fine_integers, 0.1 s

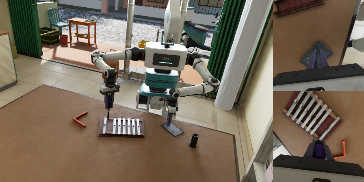R 417 -399 889, 1 -1 -100, 58 -82 2, 30. L 430 46 791, 0 0 -100, -100 3 0, 12. Base. Camera 1704 -251 1703, -89 3 -46, -2 100 9
41728,-39861,88886,29802,9429,65,3039,43044,4602,79118,21875,-22543,64,1227,0,0,0

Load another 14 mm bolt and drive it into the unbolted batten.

41595,-39882,88386,29879,9464,3,2078,43096,4599,79091,21874,-22541,52,1227,1,-3,-2
